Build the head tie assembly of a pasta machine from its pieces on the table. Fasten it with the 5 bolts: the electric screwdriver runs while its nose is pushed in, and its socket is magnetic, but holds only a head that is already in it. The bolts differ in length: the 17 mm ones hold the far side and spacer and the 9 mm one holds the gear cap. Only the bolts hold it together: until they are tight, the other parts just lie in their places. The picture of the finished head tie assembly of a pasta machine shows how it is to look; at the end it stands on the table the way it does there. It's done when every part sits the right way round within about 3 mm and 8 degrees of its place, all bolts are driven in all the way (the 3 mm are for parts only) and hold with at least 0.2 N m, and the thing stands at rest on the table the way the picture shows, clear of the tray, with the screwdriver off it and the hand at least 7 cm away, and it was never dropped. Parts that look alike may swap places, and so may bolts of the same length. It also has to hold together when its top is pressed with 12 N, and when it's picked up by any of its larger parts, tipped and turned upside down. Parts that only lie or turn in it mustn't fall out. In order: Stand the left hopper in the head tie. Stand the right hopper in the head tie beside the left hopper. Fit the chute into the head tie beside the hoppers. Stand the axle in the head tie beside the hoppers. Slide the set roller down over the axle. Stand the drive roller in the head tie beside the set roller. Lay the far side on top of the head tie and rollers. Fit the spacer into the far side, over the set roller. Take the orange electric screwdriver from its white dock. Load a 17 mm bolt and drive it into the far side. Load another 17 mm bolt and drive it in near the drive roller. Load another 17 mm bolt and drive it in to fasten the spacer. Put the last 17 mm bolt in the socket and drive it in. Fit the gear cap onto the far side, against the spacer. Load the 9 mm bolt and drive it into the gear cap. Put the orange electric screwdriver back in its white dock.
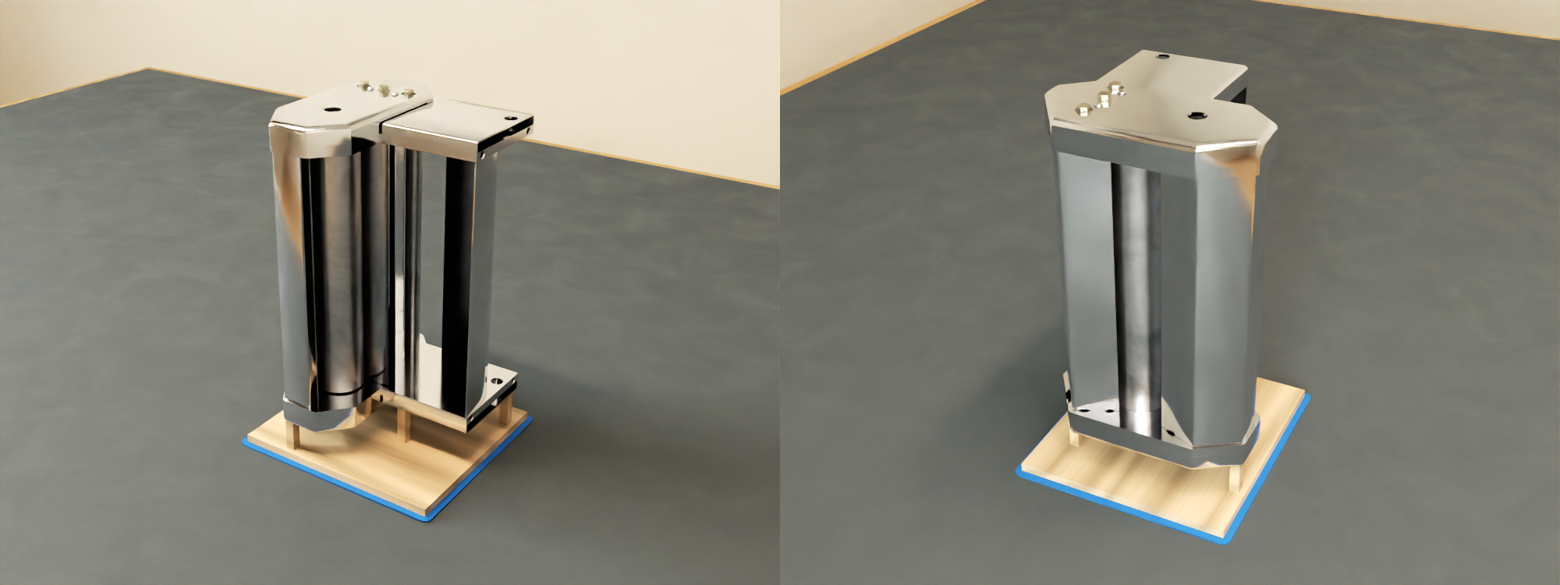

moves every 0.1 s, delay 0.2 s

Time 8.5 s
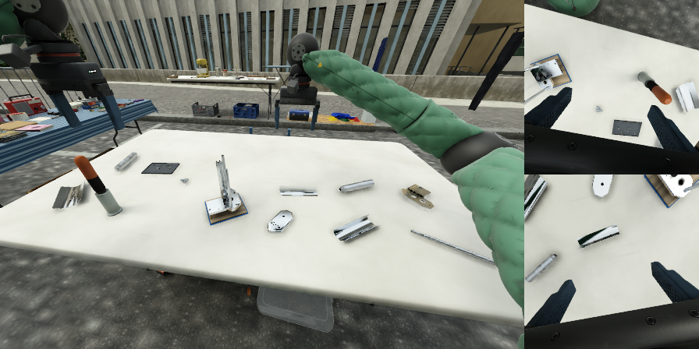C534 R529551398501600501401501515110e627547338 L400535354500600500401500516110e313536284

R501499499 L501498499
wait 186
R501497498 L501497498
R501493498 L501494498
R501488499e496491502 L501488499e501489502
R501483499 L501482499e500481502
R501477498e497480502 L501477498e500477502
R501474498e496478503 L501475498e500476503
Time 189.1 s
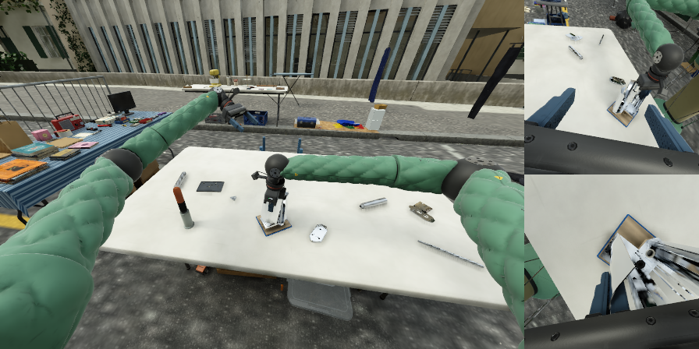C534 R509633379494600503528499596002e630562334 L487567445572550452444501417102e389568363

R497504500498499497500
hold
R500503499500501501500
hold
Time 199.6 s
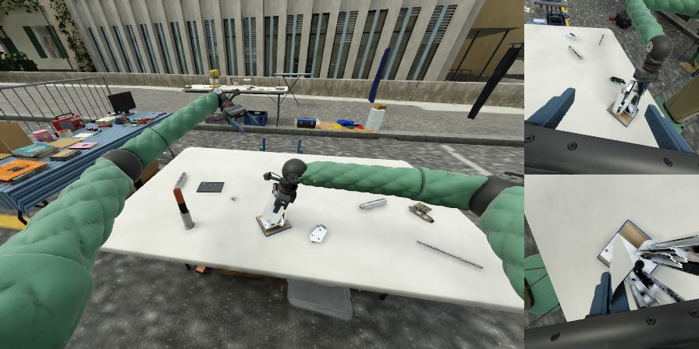C534 R514633378476597509526498597002e643569324 L487568445572550452444501417102e389569363

R497497500
R496498500
R497498500
hold
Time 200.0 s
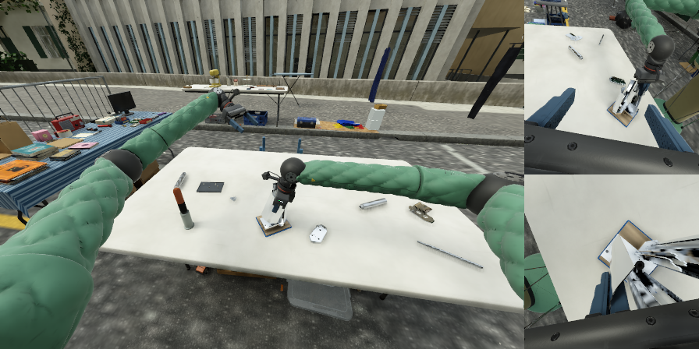C534 R513632378477597508526498597002e642568325 L487568445572550452444501417102e389569362

hold
hold
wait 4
R501499499
hold
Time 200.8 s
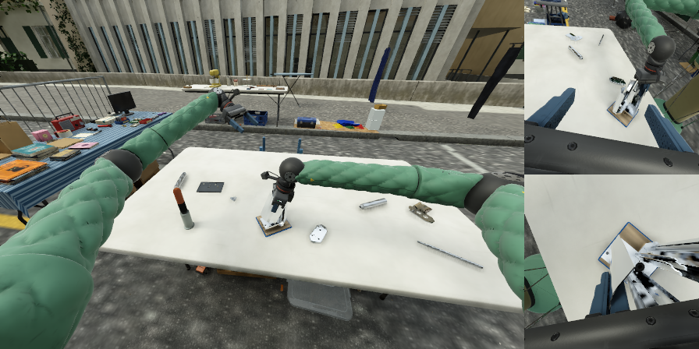C534 R512632378477597509526498597002e641568325 L487568445572550452444501417102e389569362

R501500499
R501501499
R502501499
R501501499
R501499499
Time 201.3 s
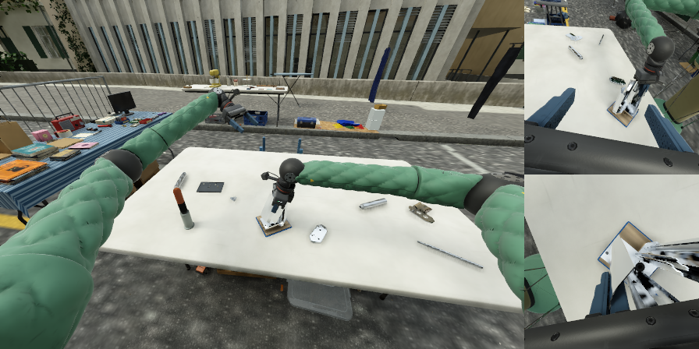C534 R512633378477597509526498597002e641569325 L487568445572550452444501417102e389569362

L501499498
hold
hold
hold
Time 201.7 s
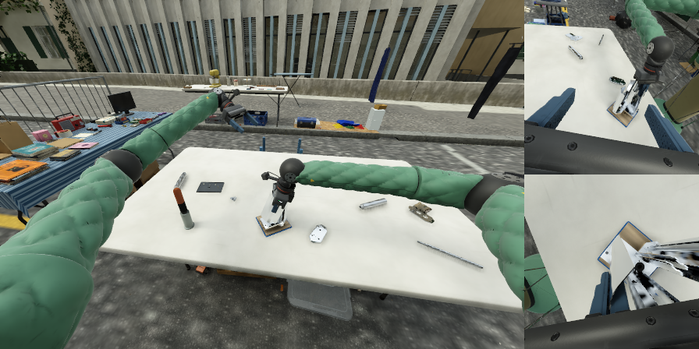C534 R512633378476597508526498597002e642569325 L487568444572550452444501417102e389569362

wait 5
R500500499
hold
R501501499
hold
R502500499
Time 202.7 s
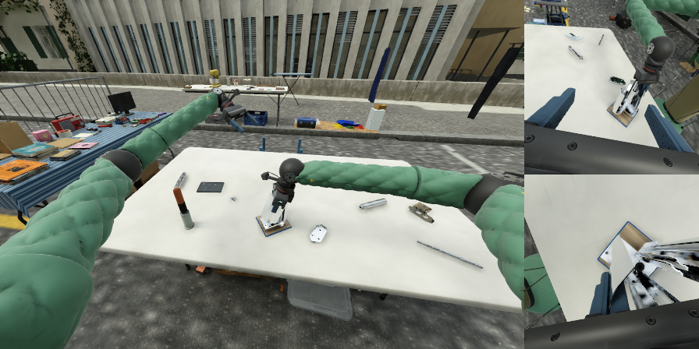C534 R512633378477597509526498597002e641569325 L487568444572550452444501417102e389569362

R502500498
R503500498
hold
R503501499
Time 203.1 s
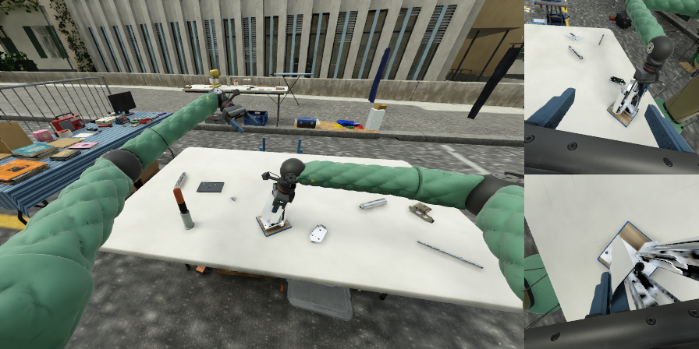C534 R513633378476597509526497597002e642569325 L487568445572550452444501417102e389569362

hold
R503500499
hold
R503500498
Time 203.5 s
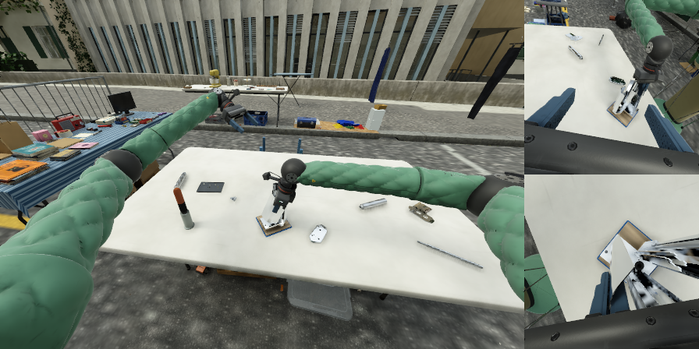C534 R513633378476597509526498597002e643569324 L487568445572550452444501417102e389569363

R503500498
R502500499
R502500500
R502501500
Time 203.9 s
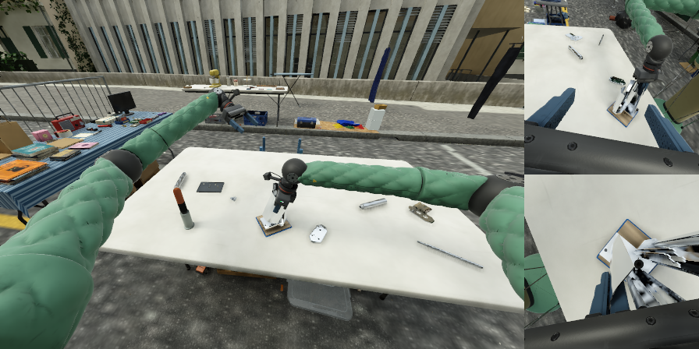C534 R514633378476597509526498597002e643569324 L487568444572550452444501417102e389569362

R502501500
hold
hold
hold
hold
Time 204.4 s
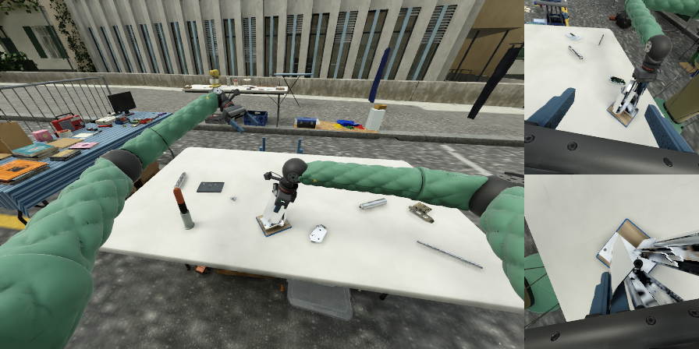C534 R514633379476597508526498597002e643569324 L487568445572550452444501417102e389569363

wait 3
R500500498
R498497496
R497495495
R497495497
R496496499
R495497500
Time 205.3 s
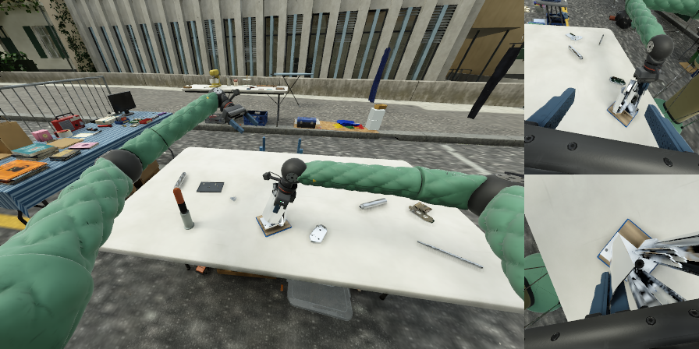C534 R514632377477597509526498597002e643569324 L487568444572550452444501417102e389569362

R496498501
hold
hold
R501498498
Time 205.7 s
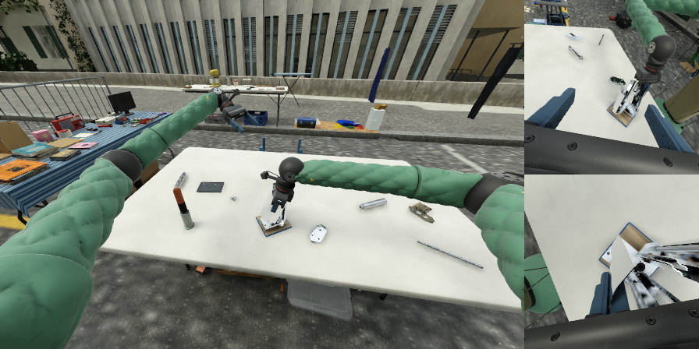C534 R511632378477597509526498597002e641569326 L487568444572550452444501417102e389569362

hold
hold
hold
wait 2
R501499499
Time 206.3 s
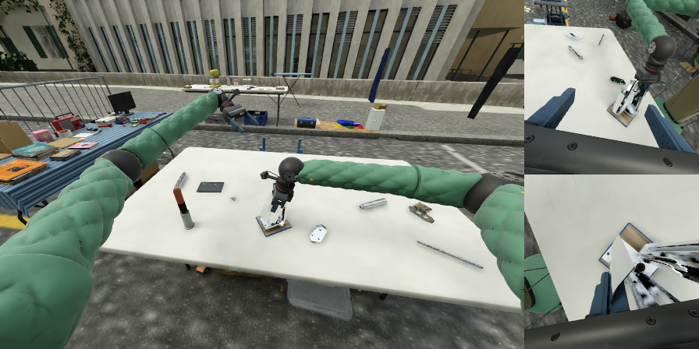C534 R511632378477597509526498597002e641569326 L487568444572550452444501417102e389569362

R501500499
R501501499
R501501499
hold
R501500498
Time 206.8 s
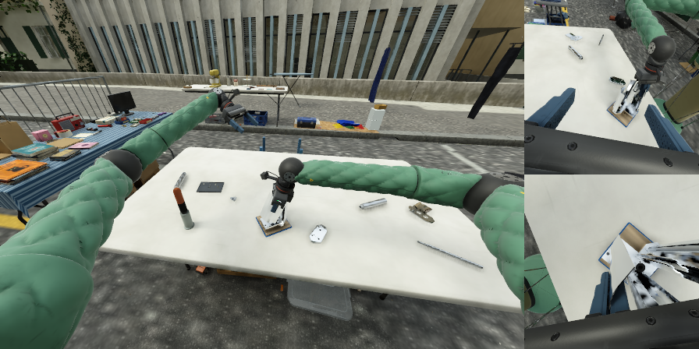C534 R512632378477597509526498597002e641569325 L487568444572550452444501417102e389569362

R501501498
R501501498
R501499499
L501499498
